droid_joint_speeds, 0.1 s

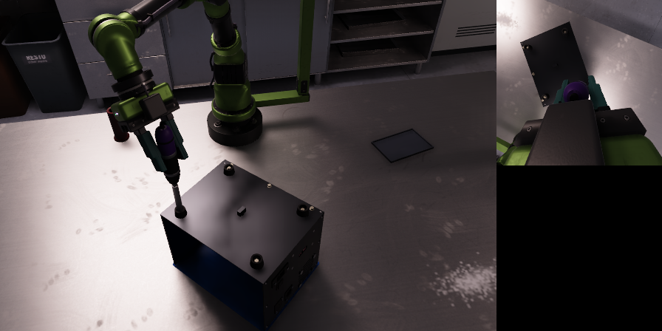R joints 11 21 -25 72 9 94 -100, 478 -148 1092, 42 28 -87, 56 -83 0, 34. Camera 1039 -63 1587, -72 7 -69, 13 99 -4

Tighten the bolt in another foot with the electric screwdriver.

[0.01, -0.01, 0.00, -0.02, -0.01, 0.03, -0.01, 1.00]
